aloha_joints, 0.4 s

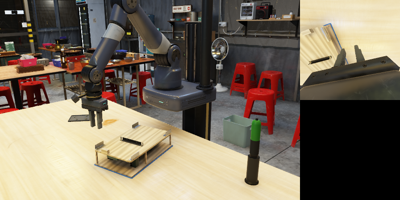R joints -6 51 90 -1 40 -12, 510 48 891, 0 -2 -100, 32 -95 1, 30. Torso joints 588. Base. Camera 994 1075 1332, -58 -76 -29, -79 61 -3
[-0.110, 0.896, 1.563, -0.021, 0.698, -0.202, 0.27, 0.588, 0.000, 0.000, 0.000]

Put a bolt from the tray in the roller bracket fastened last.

[-0.110, 0.896, 1.562, -0.021, 0.698, -0.202, 0.27, 0.588, 0.012, -0.114, 0.002]
